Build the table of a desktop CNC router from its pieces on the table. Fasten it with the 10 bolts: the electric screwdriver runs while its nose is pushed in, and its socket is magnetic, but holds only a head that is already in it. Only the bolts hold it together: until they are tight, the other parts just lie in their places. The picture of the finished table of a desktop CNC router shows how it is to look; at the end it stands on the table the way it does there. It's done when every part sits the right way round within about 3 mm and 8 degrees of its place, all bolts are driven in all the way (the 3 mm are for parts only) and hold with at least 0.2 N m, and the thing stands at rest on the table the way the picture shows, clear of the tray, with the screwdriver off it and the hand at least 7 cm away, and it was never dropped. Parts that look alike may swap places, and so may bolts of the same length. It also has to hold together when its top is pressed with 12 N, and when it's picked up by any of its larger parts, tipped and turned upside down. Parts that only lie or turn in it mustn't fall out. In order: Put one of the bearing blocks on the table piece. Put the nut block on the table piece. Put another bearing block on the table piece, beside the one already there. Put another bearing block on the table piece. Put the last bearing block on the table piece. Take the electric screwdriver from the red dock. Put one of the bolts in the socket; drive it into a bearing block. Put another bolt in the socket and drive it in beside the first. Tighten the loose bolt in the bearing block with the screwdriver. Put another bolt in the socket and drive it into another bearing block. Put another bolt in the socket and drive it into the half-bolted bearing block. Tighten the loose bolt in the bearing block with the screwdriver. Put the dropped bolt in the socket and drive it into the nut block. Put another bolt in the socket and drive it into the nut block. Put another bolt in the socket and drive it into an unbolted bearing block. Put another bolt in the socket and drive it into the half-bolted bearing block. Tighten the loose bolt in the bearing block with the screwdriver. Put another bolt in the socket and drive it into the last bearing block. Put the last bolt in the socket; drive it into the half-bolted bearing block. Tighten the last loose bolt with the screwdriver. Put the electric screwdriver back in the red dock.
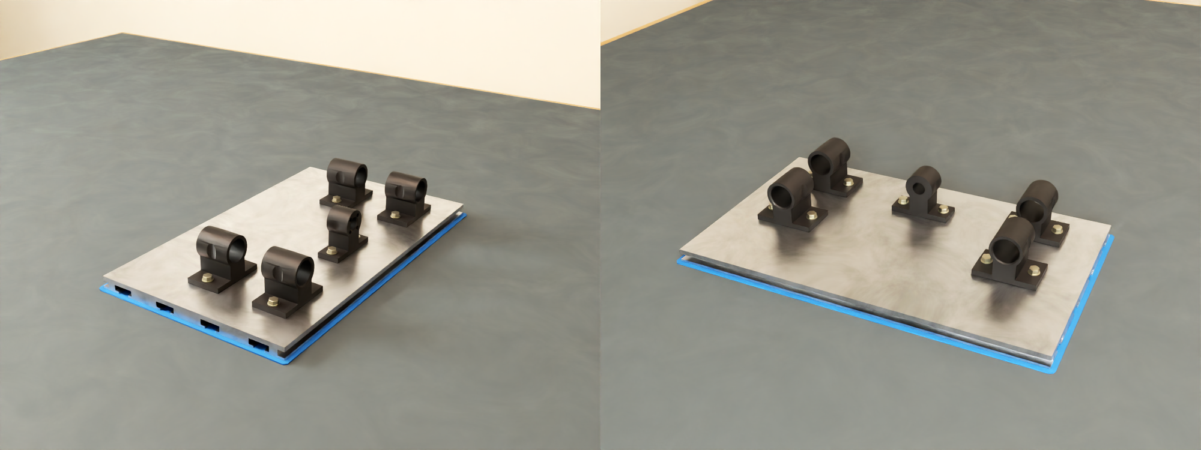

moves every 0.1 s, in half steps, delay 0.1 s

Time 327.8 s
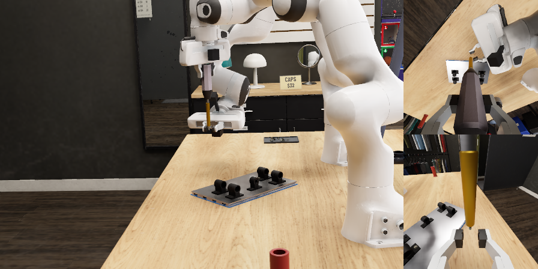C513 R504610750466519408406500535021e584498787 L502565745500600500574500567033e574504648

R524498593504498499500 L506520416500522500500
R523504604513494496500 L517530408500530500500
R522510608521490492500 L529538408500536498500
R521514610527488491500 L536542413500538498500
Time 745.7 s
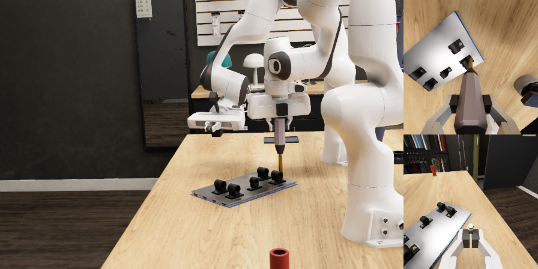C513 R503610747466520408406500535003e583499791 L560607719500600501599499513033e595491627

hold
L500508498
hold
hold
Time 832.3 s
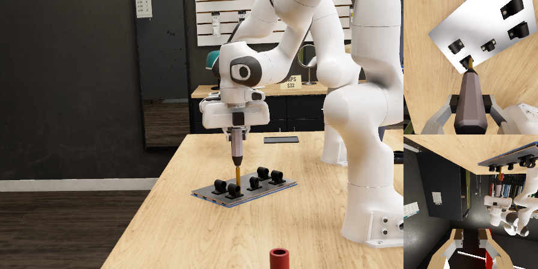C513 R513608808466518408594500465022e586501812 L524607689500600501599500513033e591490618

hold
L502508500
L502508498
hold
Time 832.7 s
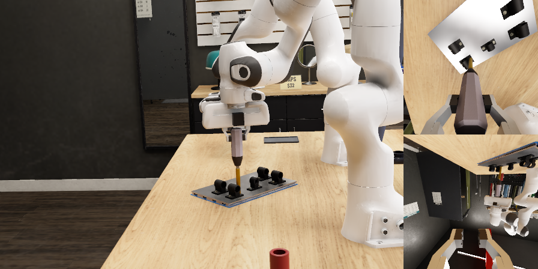C513 R513608808466518408594500465022e586501812 L524607689500600501599500513033e591490618

hold
L502508500
hold
hold
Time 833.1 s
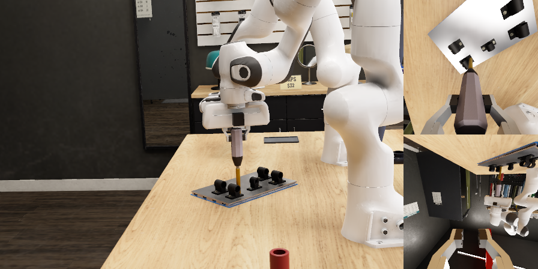C513 R513608808466518408594500465022e586501812 L524607689500600501599500513033e591490618

hold
hold
hold
hold
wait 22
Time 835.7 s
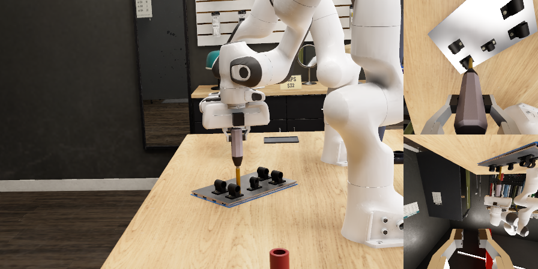C513 R513608808466518408594500465022e586501812 L524607689500600501599500513033e591490618

hold
hold
hold
hold
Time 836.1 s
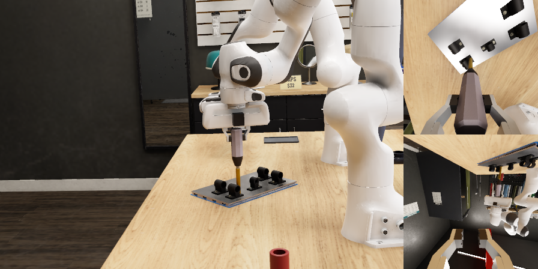C513 R513608808466518408594500465022e586501812 L524607689500600501599500513033e591490618

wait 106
L502504500
L502496500
L502484500
L502474500
L500456500
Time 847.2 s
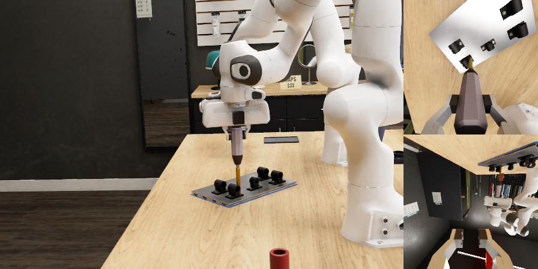C513 R513608808466518408594500465022e586502812 L524605689499600501599500513033e592489616

L498430500
L495414495e520496448
L486408478
L474414456
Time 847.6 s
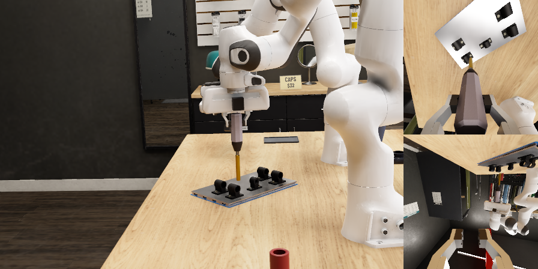C513 R513608808466518408594500465022e586502812 L523591688500600501599500513033e596488606

L460430432
L452450417
L448468409
L446478408
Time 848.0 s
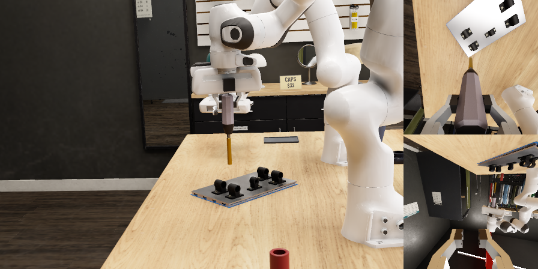C513 R513608808466518408594500465022e586502812 L516579676500600502599500513033e599489598

L446488406
L448494405
L453496400
L459494399e506504475
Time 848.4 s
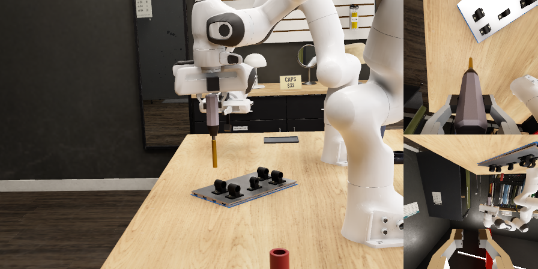C513 R513608808466518408594500465022e586502812 L504576654500600501599500513033e601490592

L464492396
L470492395
L476492394
L482494393
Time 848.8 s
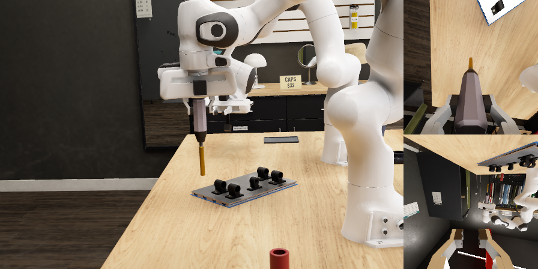C513 R513608808466518408594500465022e586501812 L496575632500600501599500513033e604491587

L488494391
L494494392
L500492392e522510474
L506494393
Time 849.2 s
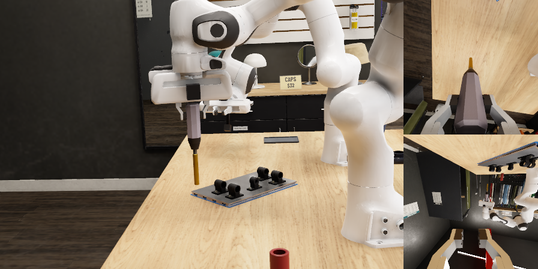C513 R513608808466518408594500465022e586502812 L494574611500600501599500513033e607492584

L512494392
L519494393
L525494396
L531494397
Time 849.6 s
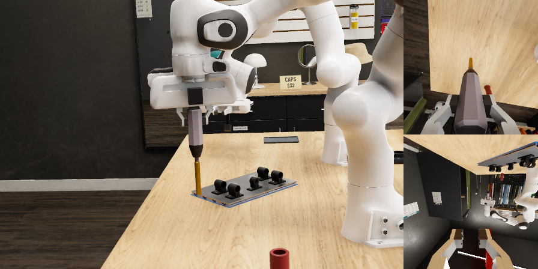C513 R513608808466518408594500465022e586502812 L497573586500600501599500513033e615495578

L538494400e541518479
L544494401
L551494404
L555494408
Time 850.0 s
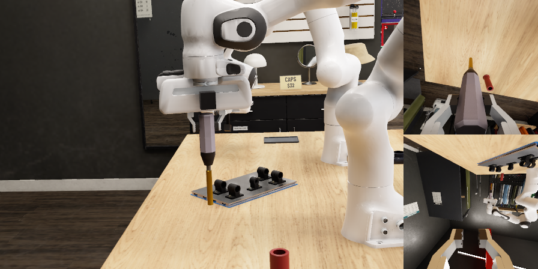C513 R513608808466518408594500465022e586502812 L504572567500600501599500513033e621497575

L562494412
L567494416
L571494417
L572498421e551526500
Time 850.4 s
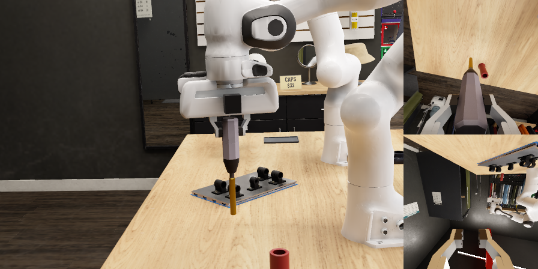C513 R513608808466518408594500465022e586502812 L517572548500600501599500513033e632502574

L570504423
L565512428
L553522440
L537530457
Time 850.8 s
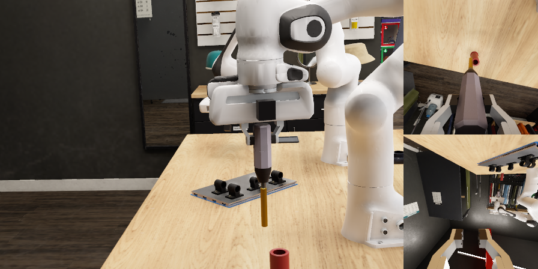C513 R513608808466518408594500465022e586502812 L531573531500600501599500513033e642507574

L519534479
L505528493
L498514500
L498502500
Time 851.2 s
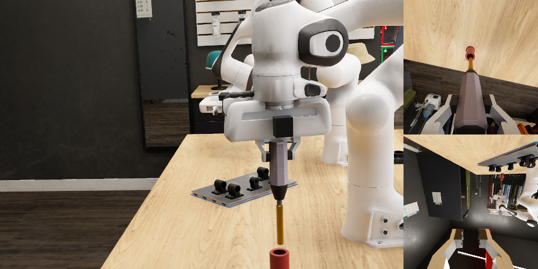C513 R513608808466518408594500465022e586502812 L536580525500600501599500513033e643507574

hold
hold
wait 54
L498504502
L496512503
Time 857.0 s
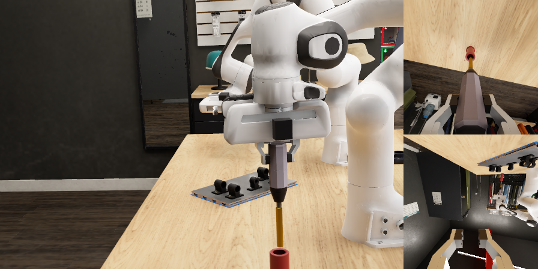C513 R513608808466518408594500465022e586501812 L536581525500600501599500513033e643507574

L496518503
L498520500
L500528500
L502538500
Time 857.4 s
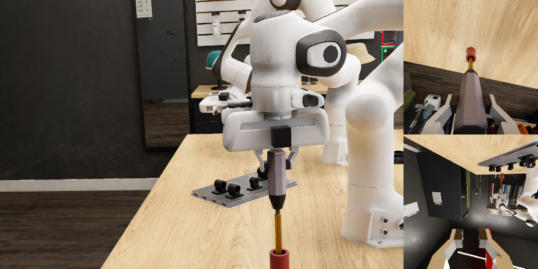C513 R513608808466518408594500465022e586501812 L535585526500600501599500513033e642507574

L500548500e492502487
L500554500
L500558500
L500556500
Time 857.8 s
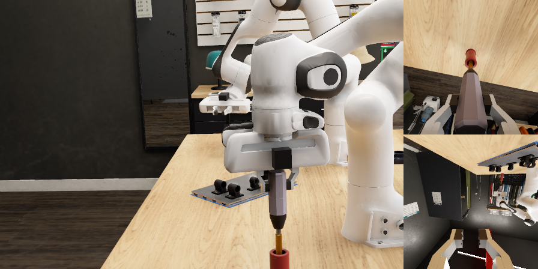C513 R513608808466518408594500465022e586502812 L536597525500600501599500513033e639507571

L500550502
L500542500
L502530500
L502520500
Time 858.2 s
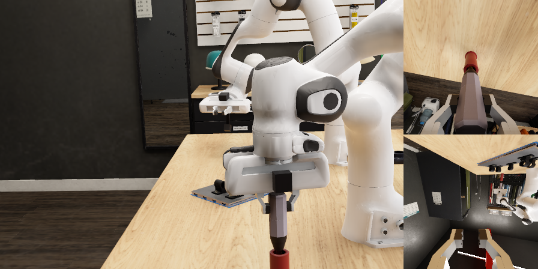C513 R513608808466518408594500465022e586502812 L536606526500600501599500513033e635506569

L500512500
L500508500
L500504500
hold
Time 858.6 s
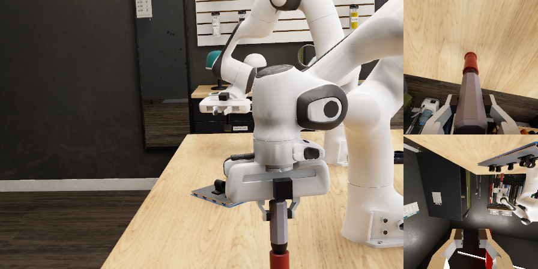C513 R513608808466518408594500465022e586501812 L536609525500600501599500513033e634506568

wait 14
L500500500502500500523
hold
hold
hold
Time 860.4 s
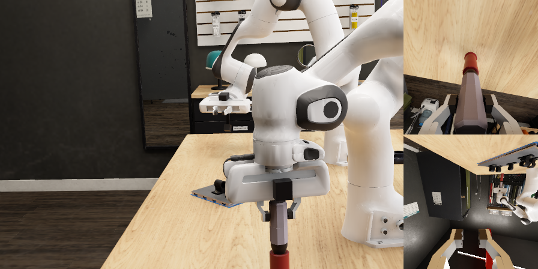C513 R513608808466518408594500465022e586501812 L536609525500600501599500513044e634506568

hold
L500492500
L500480500
L500460500
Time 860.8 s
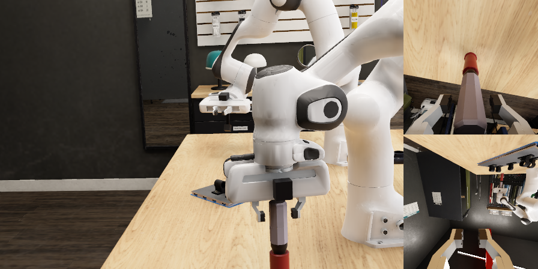C513 R513608808466518408594500465022e586501812 L536609526500600501599500513056e634506568

L502442500
L500434500e529508515
L500438500
L500454500
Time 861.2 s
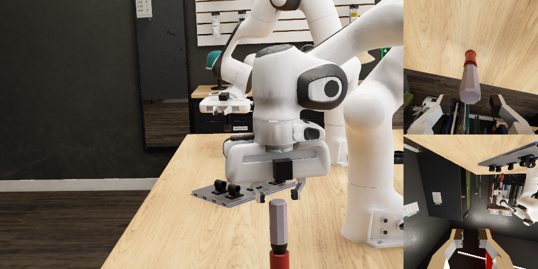C513 R513608808465518408594500465022e586501812 L536596526500600501599500513056e640507572

L500472500
L500488500
hold
hold
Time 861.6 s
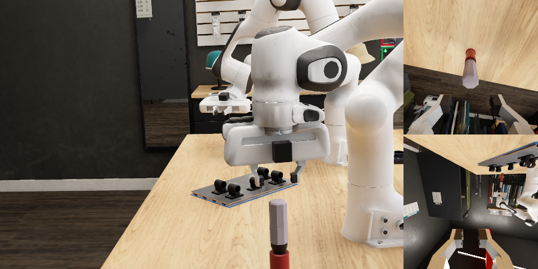C513 R513608808466518408594500465022e586501812 L536591526500600501599500513056e641507573

L500500500
hold
hold
hold
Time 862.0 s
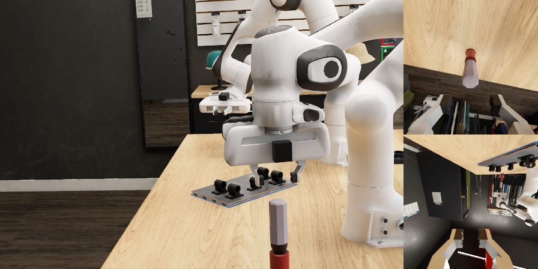C513 R513608808466518408594500465022e586501812 L536591526500600501599500513056e641507573

hold
hold
hold
hold
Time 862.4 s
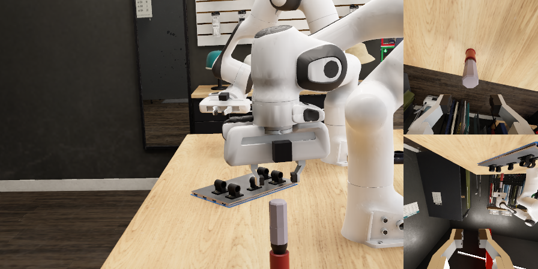C513 R513608808466518408594500465022e586501812 L536591526500600501599500513056e641507572

done
